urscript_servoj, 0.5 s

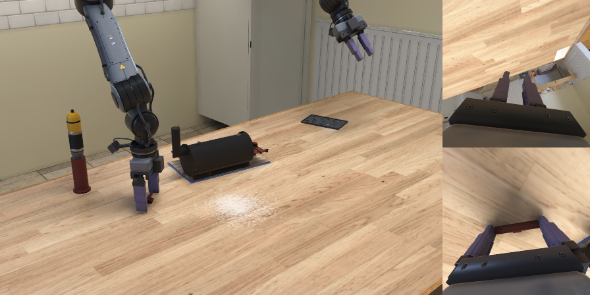R joints 21 45 -61 52 -41 -15 36, 341 -465 16, 1 1 -100, -65 76 0, 93. L joints 56 74 -110 123 4 -51 62, 411 329 290, 64 6 -77, 35 86 36, 30. Torso joints 666. Base. Camera 1395 -1084 647, -71 59 -38, 64 77 -1
servoj([0.3637, 0.7908, -1.0603, 0.8989, -0.7101, -0.2541, 0.6308]) # right
rq_move(2) # right
servoj([0.9764, 1.2962, -1.9209, 2.1452, 0.0778, -0.8936, 1.0770]) # left
rq_move(174) # left
set_torso([0.666])
set_base([0.000, 0.000, 0.0000])

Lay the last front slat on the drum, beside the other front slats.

servoj([0.3512, 0.8279, -1.0474, 0.9666, -0.7270, -0.2729, 0.6568]) # right
rq_move(0) # right
servoj([0.9769, 1.2971, -1.9204, 2.1452, 0.0760, -0.8930, 1.0782]) # left
